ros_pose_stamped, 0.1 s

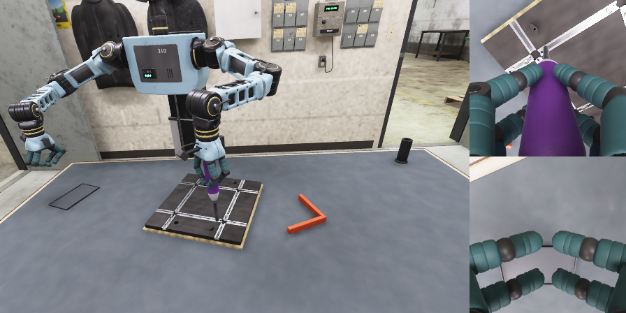R 444 -351 106, 0 0 -100, -100 8 0, 6, tips 19 -11 109, 19 11 109, -19 11 109, -19 -11 109. L 506 351 170, -2 -2 -100, -54 -84 2, 8, tips 19 12 129, 19 -12 129, -19 -10 129, -19 11 129. Base. Camera 1052 589 548, -85 -26 -46, -27 96 -5
right_pose: {position: {x: 0.4440, y: -0.3512, z: 0.1062}, orientation: {x: -0.677, y: 0.736, z: 0.001, w: 0.000}}
right_gripper: {position: 0.0061}
right_thumb: {thumb_x: 0.0186, thumb_y: -0.0113, thumb_z: 0.1091}
right_index: {index_x: 0.0186, index_y: 0.0110, index_z: 0.1089}
right_middle: {middle_x: -0.0186, middle_y: 0.0110, middle_z: 0.1089}
right_ring: {ring_x: -0.0186, ring_y: -0.0107, ring_z: 0.1089}
left_pose: {position: {x: 0.5060, y: 0.3511, z: 0.1696}, orientation: {x: 0.959, y: -0.283, z: -0.008, w: 0.010}}
left_gripper: {position: 0.0079}
left_thumb: {thumb_x: 0.0192, thumb_y: 0.0121, thumb_z: 0.1293}
left_index: {index_x: 0.0186, index_y: -0.0120, index_z: 0.1292}
left_middle: {middle_x: -0.0186, middle_y: -0.0097, middle_z: 0.1286}
left_ring: {ring_x: -0.0186, ring_y: 0.0111, ring_z: 0.1291}
base: {forward: 0.0000, left: 0.0000, turn_left: 0.000}

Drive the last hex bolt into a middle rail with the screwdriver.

right_pose: {position: {x: 0.4444, y: -0.3510, z: 0.1062}, orientation: {x: -0.677, y: 0.736, z: 0.001, w: 0.000}}
right_gripper: {position: 0.0062}
right_thumb: {thumb_x: 0.0186, thumb_y: -0.0114, thumb_z: 0.1090}
right_index: {index_x: 0.0186, index_y: 0.0111, index_z: 0.1088}
right_middle: {middle_x: -0.0186, middle_y: 0.0111, middle_z: 0.1089}
right_ring: {ring_x: -0.0186, ring_y: -0.0108, ring_z: 0.1089}
left_pose: {position: {x: 0.5057, y: 0.3511, z: 0.1644}, orientation: {x: 0.959, y: -0.283, z: -0.008, w: 0.012}}
left_gripper: {position: 0.0000}
left_thumb: {thumb_x: 0.0172, thumb_y: 0.0001, thumb_z: 0.1236}
left_index: {index_x: 0.0226, index_y: 0.0060, index_z: 0.1202}
left_middle: {middle_x: -0.0146, middle_y: 0.0072, middle_z: 0.1201}
left_ring: {ring_x: -0.0146, ring_y: -0.0058, ring_z: 0.1211}
base: {forward: 0.0000, left: 0.0002, turn_left: 0.000}
